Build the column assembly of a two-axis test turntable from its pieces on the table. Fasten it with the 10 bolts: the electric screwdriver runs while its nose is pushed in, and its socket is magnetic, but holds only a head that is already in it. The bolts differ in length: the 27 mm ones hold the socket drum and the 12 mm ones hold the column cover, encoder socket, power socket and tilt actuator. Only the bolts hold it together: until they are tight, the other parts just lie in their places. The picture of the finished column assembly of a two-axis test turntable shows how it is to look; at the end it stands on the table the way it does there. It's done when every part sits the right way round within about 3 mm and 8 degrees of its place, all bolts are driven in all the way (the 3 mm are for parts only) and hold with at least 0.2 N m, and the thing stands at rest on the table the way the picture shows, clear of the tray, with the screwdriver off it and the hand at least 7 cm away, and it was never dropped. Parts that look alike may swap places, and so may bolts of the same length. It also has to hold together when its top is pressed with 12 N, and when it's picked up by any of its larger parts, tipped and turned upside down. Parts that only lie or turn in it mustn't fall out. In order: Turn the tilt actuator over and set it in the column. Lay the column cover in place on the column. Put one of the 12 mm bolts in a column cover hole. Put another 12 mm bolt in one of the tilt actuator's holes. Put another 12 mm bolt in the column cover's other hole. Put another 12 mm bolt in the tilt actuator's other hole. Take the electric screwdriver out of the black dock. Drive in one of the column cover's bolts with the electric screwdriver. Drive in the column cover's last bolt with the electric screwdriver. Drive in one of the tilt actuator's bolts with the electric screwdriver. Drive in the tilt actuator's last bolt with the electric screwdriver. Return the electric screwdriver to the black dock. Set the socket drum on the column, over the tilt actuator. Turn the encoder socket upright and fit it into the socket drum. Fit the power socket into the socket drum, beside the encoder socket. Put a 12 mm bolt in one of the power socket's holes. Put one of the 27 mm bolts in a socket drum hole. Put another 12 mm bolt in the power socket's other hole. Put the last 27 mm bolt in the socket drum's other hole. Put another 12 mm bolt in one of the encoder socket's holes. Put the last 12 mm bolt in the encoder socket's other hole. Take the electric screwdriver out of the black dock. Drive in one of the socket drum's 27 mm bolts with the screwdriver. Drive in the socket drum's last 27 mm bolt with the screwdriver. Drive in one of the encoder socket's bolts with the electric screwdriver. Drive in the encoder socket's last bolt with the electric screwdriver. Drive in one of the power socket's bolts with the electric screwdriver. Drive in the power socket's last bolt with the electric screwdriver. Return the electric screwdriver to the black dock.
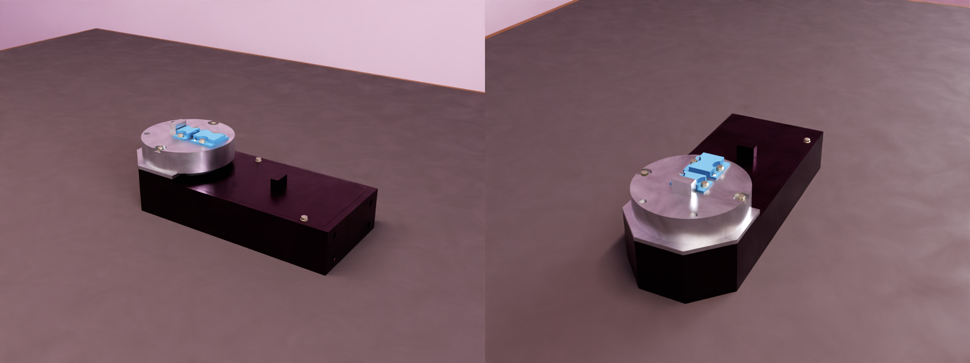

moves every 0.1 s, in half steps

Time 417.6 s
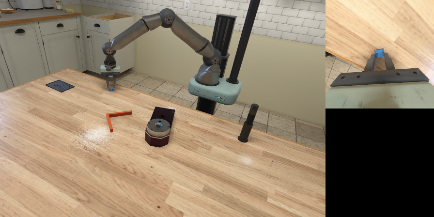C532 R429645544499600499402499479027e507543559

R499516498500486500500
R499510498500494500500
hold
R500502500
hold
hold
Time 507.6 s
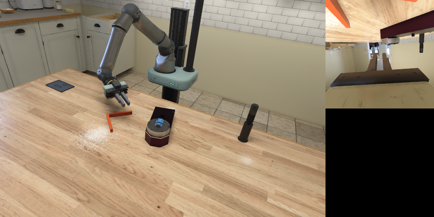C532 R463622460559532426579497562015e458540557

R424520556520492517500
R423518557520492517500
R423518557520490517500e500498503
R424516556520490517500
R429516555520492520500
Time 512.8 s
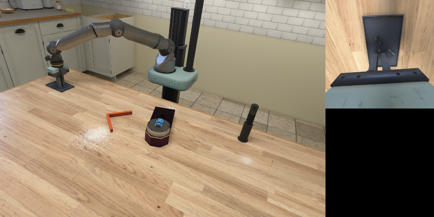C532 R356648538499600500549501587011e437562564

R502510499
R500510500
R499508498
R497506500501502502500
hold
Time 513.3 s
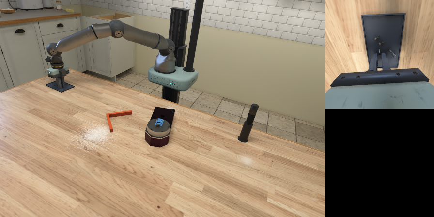C532 R356650538499600500550501587011e437564564

R498504501500500500500
hold
hold
R500500500
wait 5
R500500500500500500489
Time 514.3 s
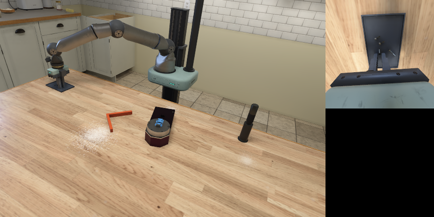C532 R356650538499600500549501587011e437563564

hold
hold
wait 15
R498498501
R498494501
R498484501
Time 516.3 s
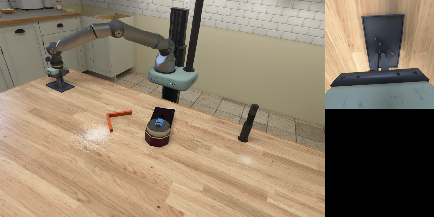C532 R356649538499600500549501587006e437563564

R498476501
R502472499
R506472495499500498500
R523474488498498494500
R541478478496498491500
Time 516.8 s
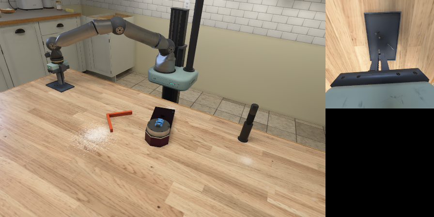C532 R360641536502600499549500587006e439559564

R561482465493496488500
R575486457491494482500
R584490448490494480500
R586490442490496480500
R585488440490496480500
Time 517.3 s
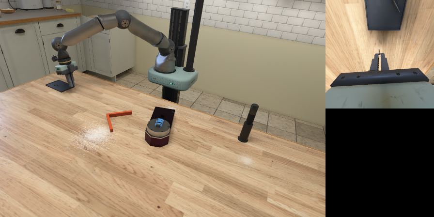C532 R381637523518598490545500589006e446550562

R582486442490494480500
R583486444492494479500
R583484444492494479500
R585486443492494479500
R583488444490494480500
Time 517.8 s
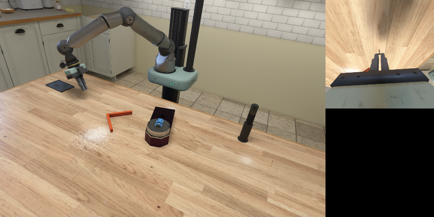C532 R404633507538591484540500592006e451546559

R582492447489494478500
R585494447491494477500
R585494447492494479500
R585490447493494480500
R582486447492494479500
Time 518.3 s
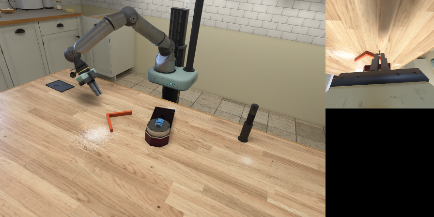C532 R428631492556580480534500594006e455544556

R581486448493494478500
R581486445493494478500
R585486443492494479500
R586488444492496479500
R587488446495496479500
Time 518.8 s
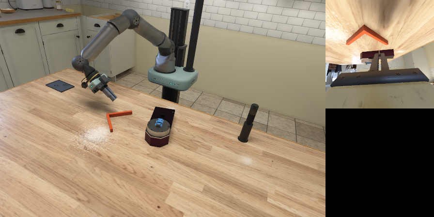C532 R451627477573565478529500596006e458547551

R587488446495494479500
R587486446493494478500
R584484446493494478500
R582486447495494479500
R581486448495494479500
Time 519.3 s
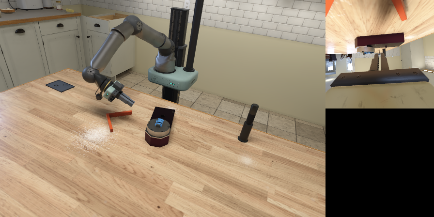C532 R475623462586548480523500597006e461553543

R581486448493494478500e518532467
R584488448493496478500
R586490449496496478500
R583488451496494478500
R577486453495494479500
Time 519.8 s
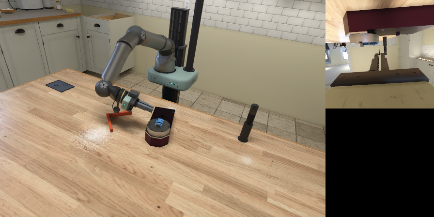C532 R497620447595528484517500599006e467563534

R565490460497496482500
R552496469498498487500
R535506480497498490500
R518514491
R508516497
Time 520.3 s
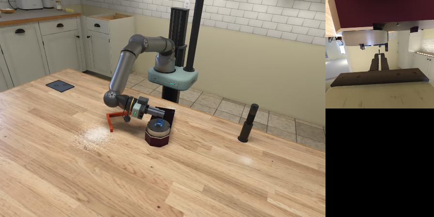C532 R508621441597518486515500599006e471573528

R504512499
R500510500
R500506500
R500504500
hold
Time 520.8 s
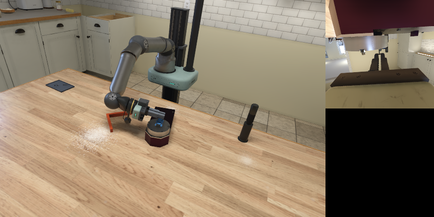C532 R508623441597518486515500599006e471574528

hold
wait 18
R497504500
R497508500502500499500
R498510501
R498508501
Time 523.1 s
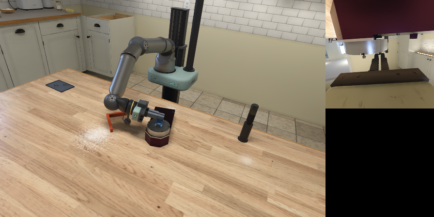C532 R508624441597518486515499599006e471576528

R498504501
R497502502
R499500498
R502500496
R505502496
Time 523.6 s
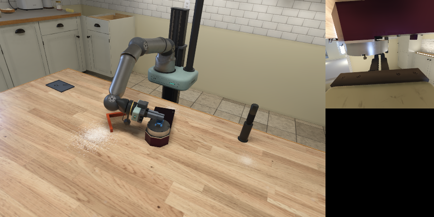C532 R508625441597518486515500599006e471576528

R504504499
R502502503
R499502506
R498504504
R496502501
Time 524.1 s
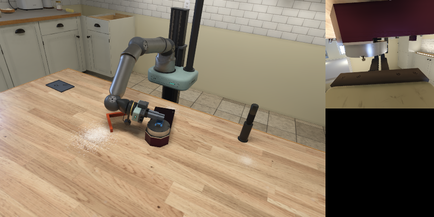C532 R508625442597518486515500599006e471576528

hold
R497500500
R499502498
R500502497
hold
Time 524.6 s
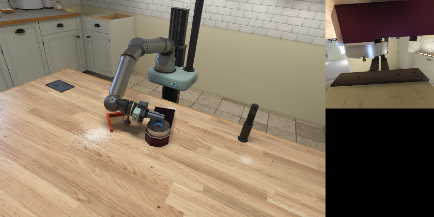C532 R508626441597518486514499599006e471577528

R501500502
R501502502
R500502500
hold
hold
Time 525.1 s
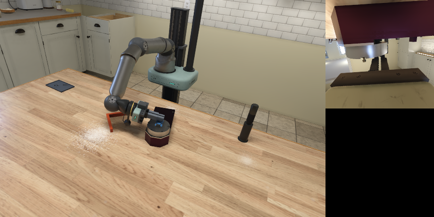C532 R508626441597518486515500599006e471577528

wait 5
R500500500500500500514
R500502500500500500505
hold
R500500500
hold
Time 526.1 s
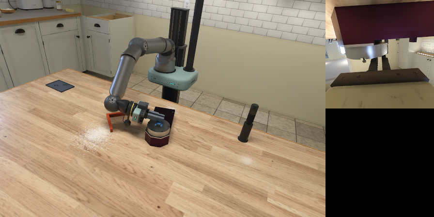C532 R508626441597518486515500599011e471577528

hold
hold
hold
hold
hold
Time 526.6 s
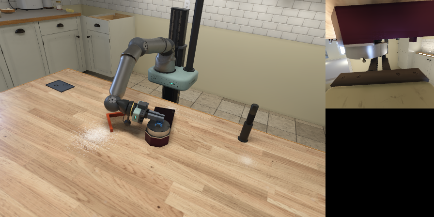C532 R508626441597518486515500599011e471577528

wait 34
R500498500
R500494500
R500486500
R499480498
R499480498
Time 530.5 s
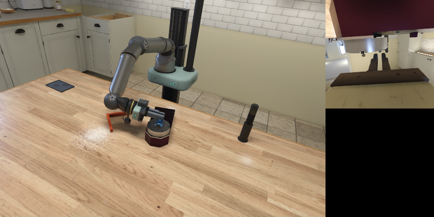C532 R508623441597518486515500599011e471575528

R500482500500500500504
R501486502
R501490502
hold
hold
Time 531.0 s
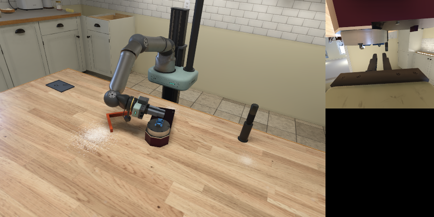C532 R508620441597518486515500599015e471573529

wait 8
B500499500
B501490500
B501476500
B500464500
B500462500
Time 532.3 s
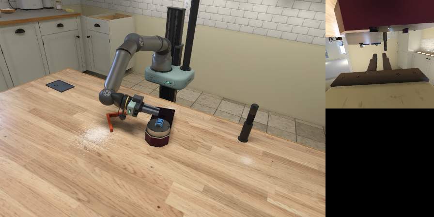C532 R500620446597518486515500599015e462573533

B500471500
B500487500
hold
hold
hold
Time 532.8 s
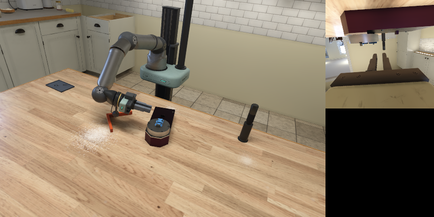C532 R493620449597518486515499599015e456573536

hold
hold
hold
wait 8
R495502504501500504500
R487504509502500509500
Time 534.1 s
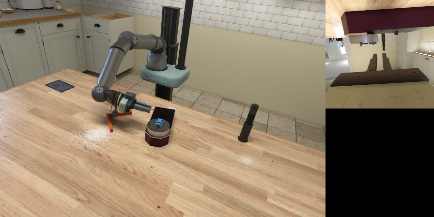C532 R492620450597520486515499599015e456572537

R470508520501500519500
R453516530504500529500
R436518542507502540500
R424520549507502550500
R418520553506500552500
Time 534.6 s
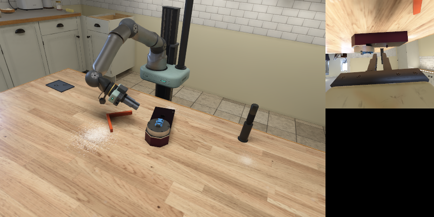C532 R476625460583553486516500599015e456557543

R416522554508500551500
R416520554509500553500
R416516554509500553500
R413514554507496550500
R412514555506490545500
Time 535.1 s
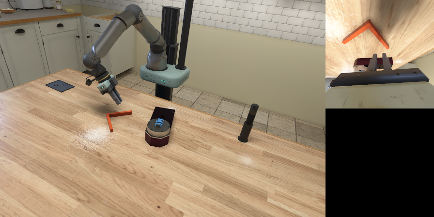C532 R453630476549587492515501599015e462541550

R413512557503480538500
R415512557503470530500
R418512558501464524500
R425510557500458520500
R424510559499456518500
